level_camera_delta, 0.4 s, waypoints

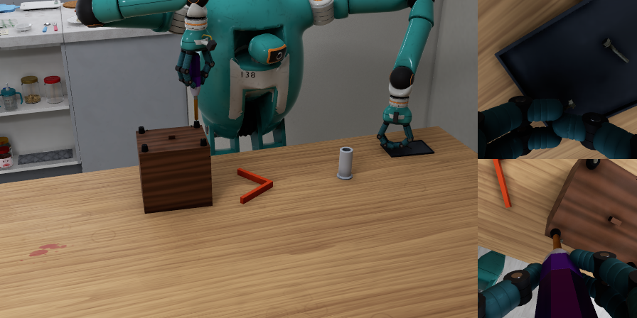R -125 567 1619, -4 100 -1, -75 -4 -66, 21, tips 0 -19 145, 12 18 146, -12 20 146. L 492 873 1808, -3 100 -8, 93 -1 -37, 0, tips 0 5 129, 12 -4 130, -12 -4 130. Base. Camera 1650, -1 45 89, 100 1 0

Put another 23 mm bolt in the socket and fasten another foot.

R501496499500500500485t500525488i500479492m500477491 L500500500t500499499i500501499m500502499
